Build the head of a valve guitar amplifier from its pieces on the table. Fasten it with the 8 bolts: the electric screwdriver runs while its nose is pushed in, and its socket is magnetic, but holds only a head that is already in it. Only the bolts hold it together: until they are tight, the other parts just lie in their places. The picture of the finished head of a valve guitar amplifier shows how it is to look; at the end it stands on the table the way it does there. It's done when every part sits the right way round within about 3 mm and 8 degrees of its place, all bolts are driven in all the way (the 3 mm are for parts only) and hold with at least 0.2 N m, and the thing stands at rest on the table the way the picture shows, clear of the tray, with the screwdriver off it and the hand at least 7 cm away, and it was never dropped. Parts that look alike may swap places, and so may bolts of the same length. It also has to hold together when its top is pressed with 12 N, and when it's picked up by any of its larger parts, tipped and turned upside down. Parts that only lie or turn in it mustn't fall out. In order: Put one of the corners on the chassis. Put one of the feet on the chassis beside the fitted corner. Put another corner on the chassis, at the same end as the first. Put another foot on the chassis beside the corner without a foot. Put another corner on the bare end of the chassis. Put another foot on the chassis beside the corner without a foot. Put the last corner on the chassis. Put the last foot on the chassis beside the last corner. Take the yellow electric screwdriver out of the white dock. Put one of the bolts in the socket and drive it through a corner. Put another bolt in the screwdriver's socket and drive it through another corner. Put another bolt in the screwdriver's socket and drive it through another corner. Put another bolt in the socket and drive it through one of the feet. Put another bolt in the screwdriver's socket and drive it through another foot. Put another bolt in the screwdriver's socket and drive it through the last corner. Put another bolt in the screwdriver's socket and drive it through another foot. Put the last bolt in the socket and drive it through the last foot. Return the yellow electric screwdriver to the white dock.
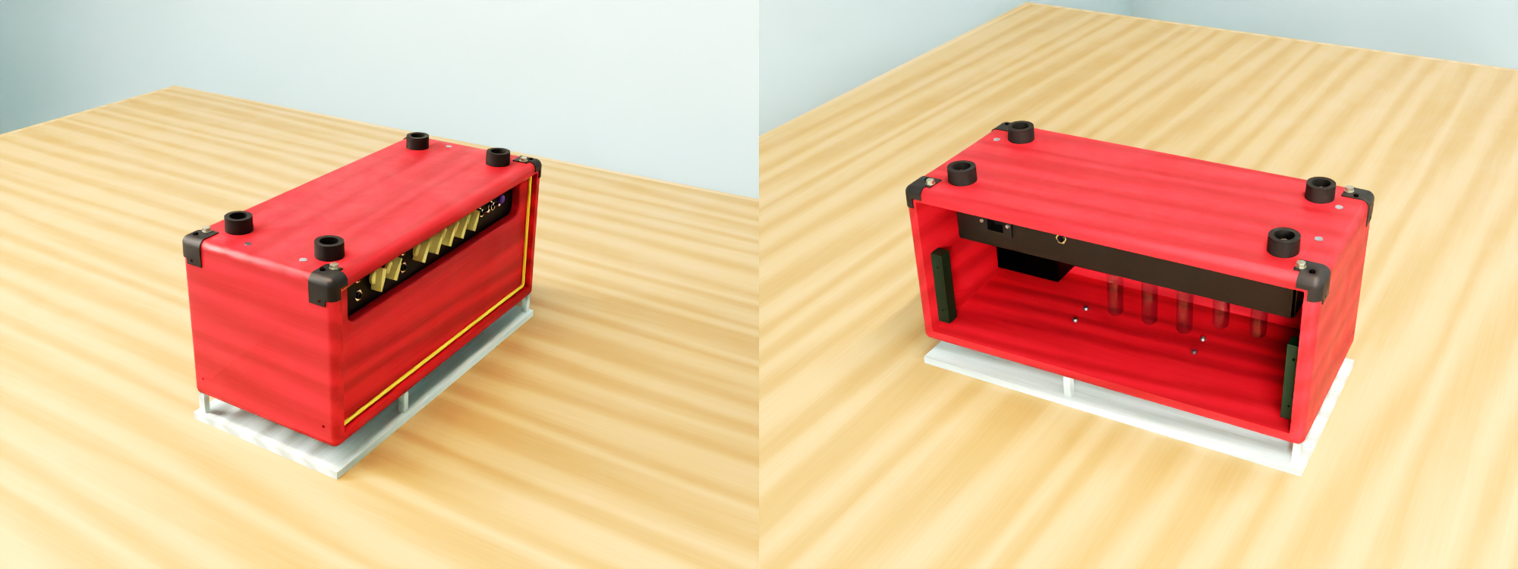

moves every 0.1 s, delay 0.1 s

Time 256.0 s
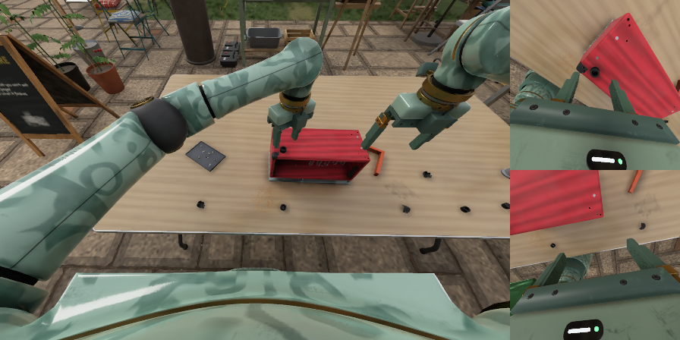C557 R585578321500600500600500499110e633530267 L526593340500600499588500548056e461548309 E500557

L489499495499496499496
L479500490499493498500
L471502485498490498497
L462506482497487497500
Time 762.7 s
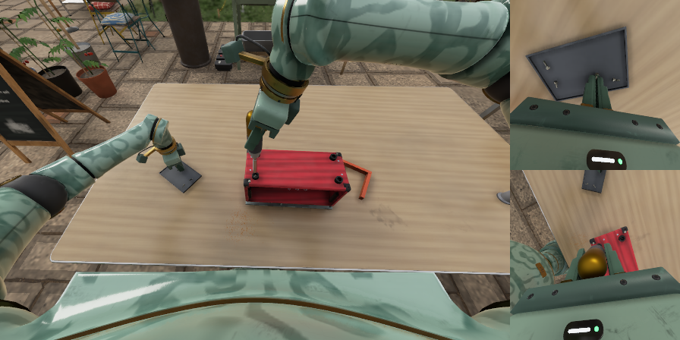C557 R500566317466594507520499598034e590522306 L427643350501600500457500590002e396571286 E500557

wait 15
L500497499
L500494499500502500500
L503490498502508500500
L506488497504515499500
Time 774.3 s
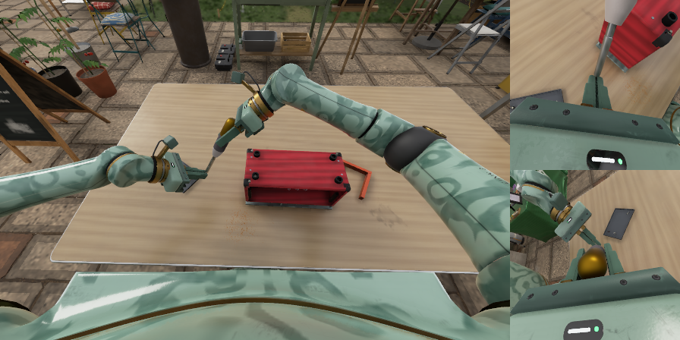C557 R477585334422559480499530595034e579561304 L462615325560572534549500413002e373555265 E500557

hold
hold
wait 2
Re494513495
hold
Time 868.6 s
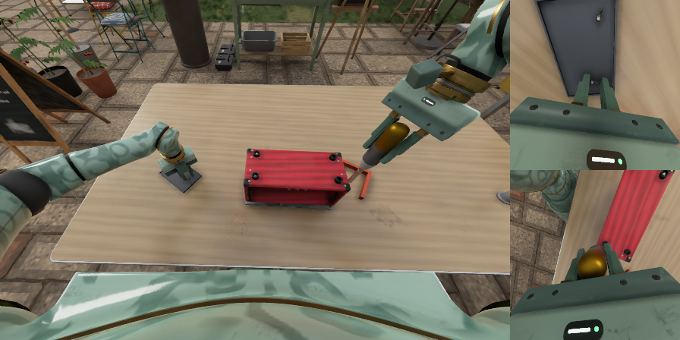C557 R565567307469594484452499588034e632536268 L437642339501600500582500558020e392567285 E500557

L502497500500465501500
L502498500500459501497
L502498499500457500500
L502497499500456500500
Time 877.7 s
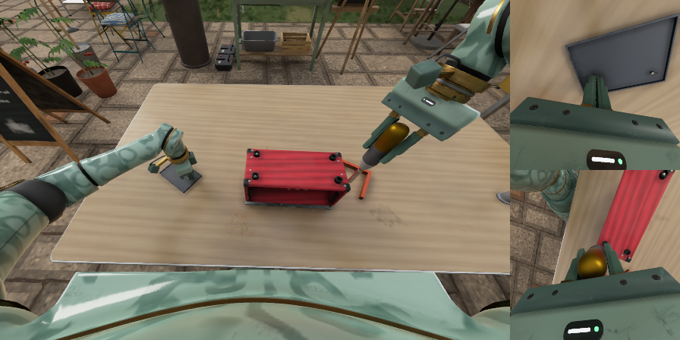C557 R565567307469594484452499588034e632537268 L439643340500600500457500590001e396573284 E500557

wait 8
L500497499501501500500
R500498500 L500493499501504500500
R500495499 L502489499502510499500
R497492500499502500500 L504486497503517497500
R490489503498506500500 L506485496505527496500
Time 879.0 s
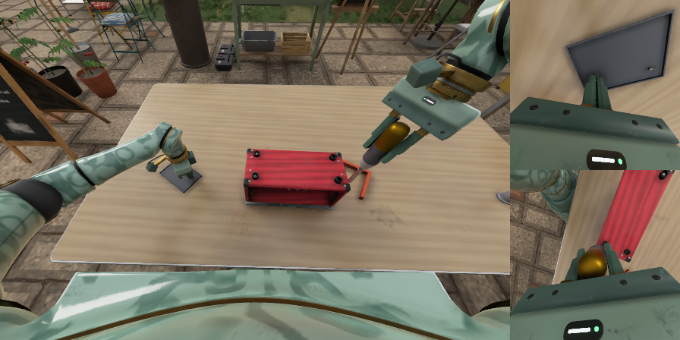C557 R565566307469594484452499588034e632536269 L440641340501600501463499593001e394572284 E500557

R481488507496511501500 L508486495508535496500
R470490511493518502500 L510487494510540496500
R461494514491523502500 L511488493511543496500
R455498516490526502500 L512488493512543497500
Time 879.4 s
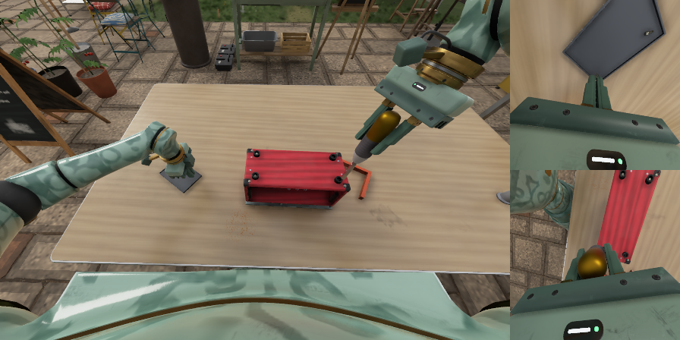C557 R557562310465592483467505594034e628535275 L443635338509599510511489599001e388568281 E500557

R451500516489528503500 L513487494513543498500
R450501518489529503500 L513487493514543499500
R451502519489530503500 L512488493515543499500
R451503518489530503500 L512488493517542499500
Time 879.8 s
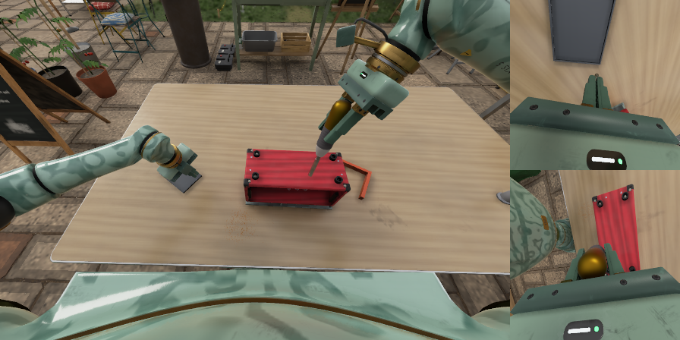C557 R537562317455588484506521598034e618535288 L449630334521596519567472569001e383564277 E500557

R451505517489529504500 L511487492518542500500
R452507518489529504500 L511487491520541501500
R453509519489529503500 L511487492521540501500e490488491
R454509520489529503500 L511487493522539502500
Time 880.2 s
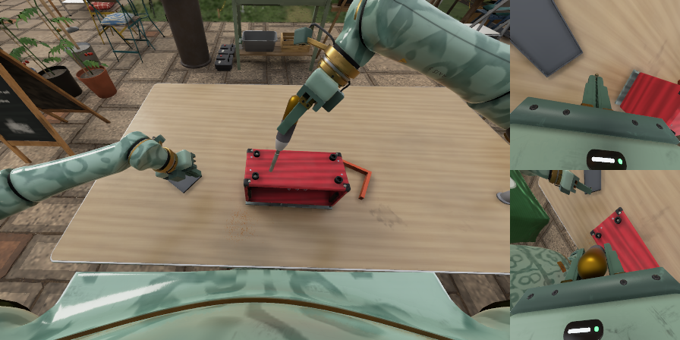C557 R516565326446584491544538581034e607536297 L454624331536590526592461507001e378561272 E500557

R454509521489529503500 L511487493523539502500
R456511520489527503500 L512487492525538502500
R459513517491525503500 L512487492525535503500
R465516511493520502500 L511488492523531503500
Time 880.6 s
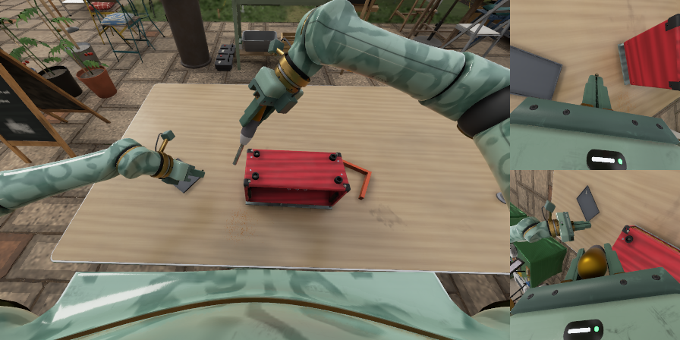C557 R496570335441581500570551549034e593537305 L459619328550581531578473444001e375556269 E500557

R473517506495514502500 L509490494520526502500
R482516501497509501500 L507493495514518501500
R489514498 L504495496509511501500
R494509497500501501500 L502497498
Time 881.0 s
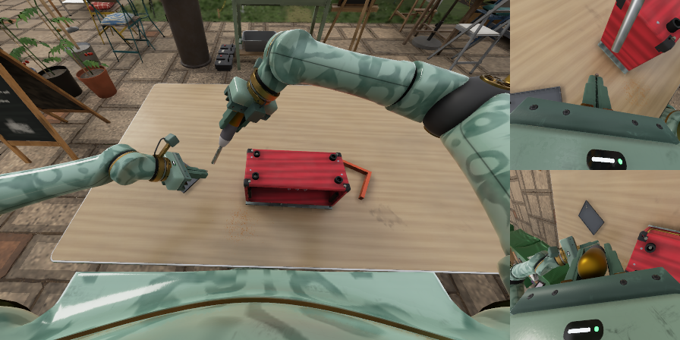C557 R484578339441580507578556528034e584540308 L463615325560573533551496414001e373554267 E500557

R497505497 L501499499501501500500
hold
hold
hold
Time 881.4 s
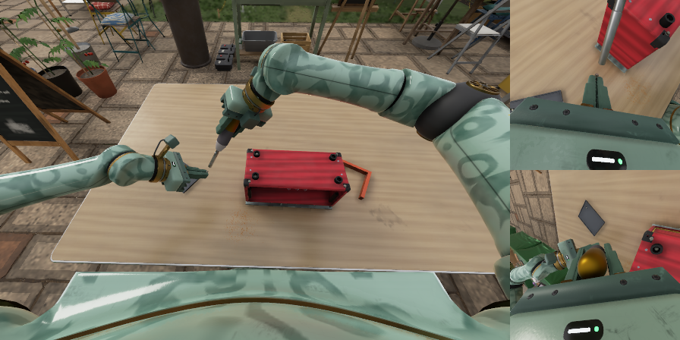C557 R482581338440580507578556527034e583542308 L463615325561572533548500412001e373554266 E500557

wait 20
R500499500
R499501500
R498502499
R498503498
R498504498
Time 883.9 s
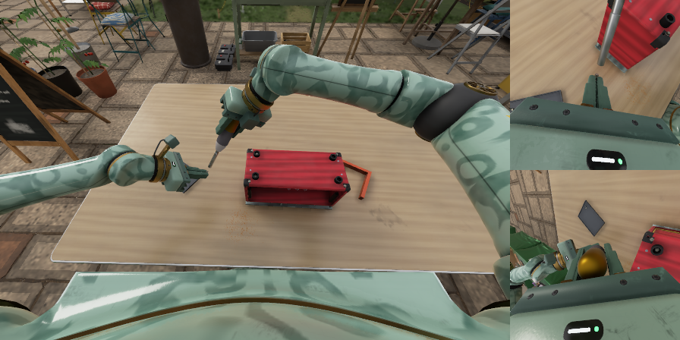C557 R481581338440580507578556527034e582542308 L463615325561572533548500412001e373554266 E500557

R498504498499501500500
R498503498
R498503498
R498503498 L500499499
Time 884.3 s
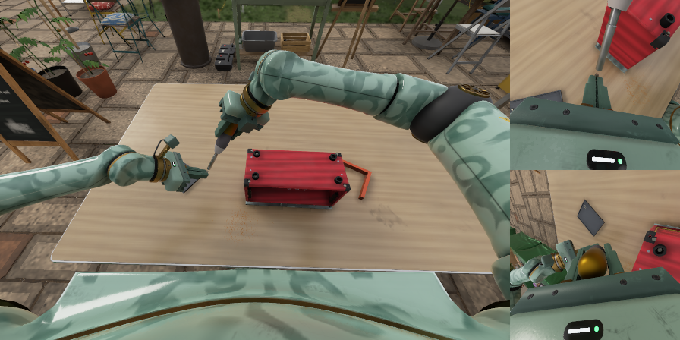C557 R480584337440580507578556526034e581543308 L463615325561572533548500412001e373554266 E500557

R498503498
R498502498
R498501498
R499501498
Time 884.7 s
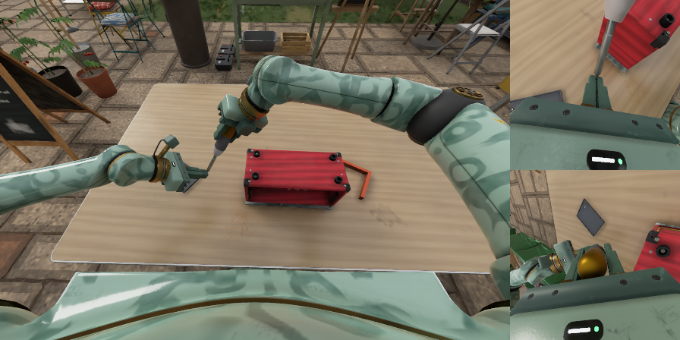C557 R479586337440580507578556526034e581544308 L463615325561572533548500412001e373554266 E500557

R499501498
R499502498
R501498500 L500498499
R501498500
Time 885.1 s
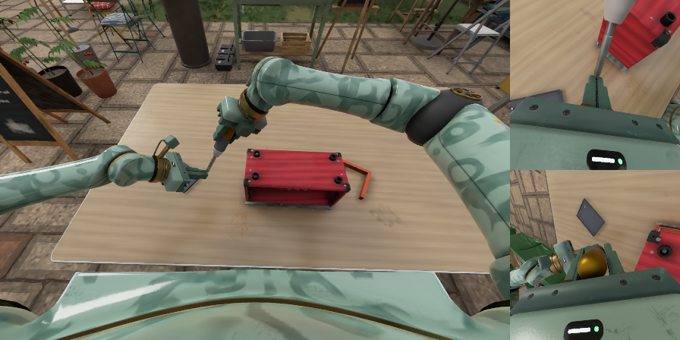C557 R479586337440580507578556526034e580545308 L463615325560573533548500412001e373554266 E500557

hold
hold
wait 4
R499499499
R499498498501499500500
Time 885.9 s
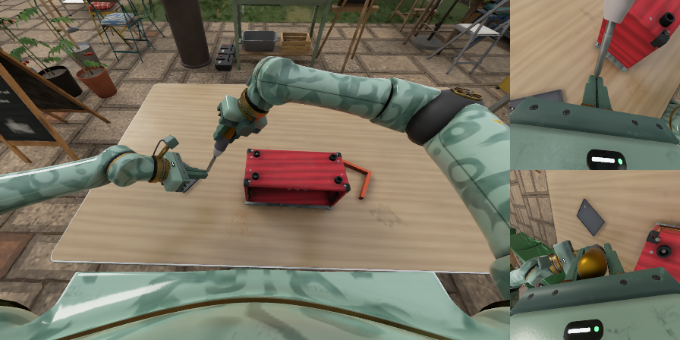C557 R479586337440580507578556526034e580545308 L463615325561572533548500412001e373554266 E500557

hold
R500499498500500501500
R501500498
R502501499
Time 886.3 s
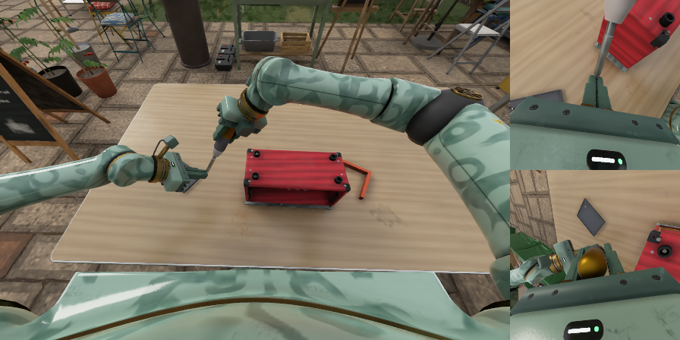C557 R479586336440580507578557527034e581545308 L463615325561572533548500412001e373554266 E500557

R501501500
R500501501
R499500502 L500499500
R499499501
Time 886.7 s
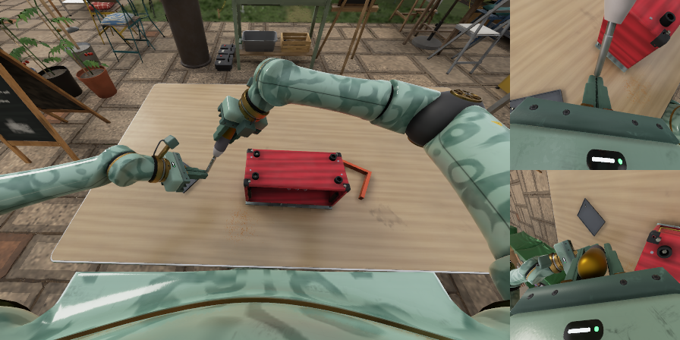C557 R479586337439579507578557526034e581545308 L463615325561572533548500412001e373554266 E500557

R498498499
R498498498502498500500
R499498497505493503500
R500499497508488505500
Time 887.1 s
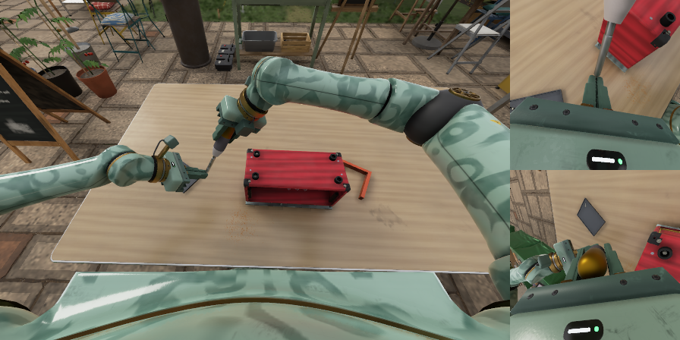C557 R478586337440579507577556530034e580545308 L463615325561572533548500412001e373554266 E500557

R501499498508486505500
R500500499508486505500
R500500499508486505500
R499499499509486504500
